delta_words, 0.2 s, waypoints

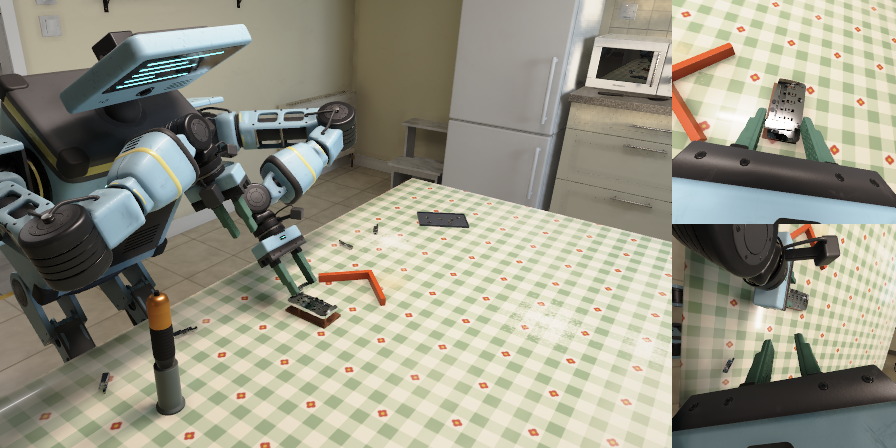R -171 455 970, 45 89 4, 88 -44 -18, 30. L -56 608 1019, 54 74 -40, -59 0 -81, 49. Base. Camera 1429, 1 41 91, 100 -3 0

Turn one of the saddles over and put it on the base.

L down 4 near 1 tipaway 0 close 7
